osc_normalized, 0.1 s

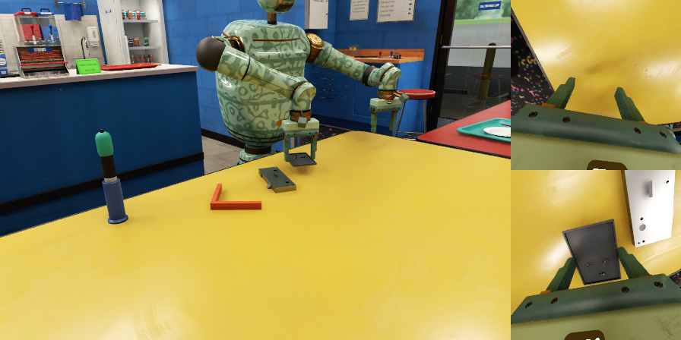R 458 -215 46, 0 0 -100, -51 -86 0, 78. L 479 252 59, -1 1 -100, -42 -91 0, 74. Base. Camera 1205 -1037 411, -72 61 -35, 65 76 -3

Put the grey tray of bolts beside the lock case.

[-0.013, 0.087, -0.037, 0.000, 0.000, 0.000, -0.24, 0.000, 0.000, 0.000, 0.000, 0.000, 0.000, -0.34, 0.000, 0.000, 0.000]
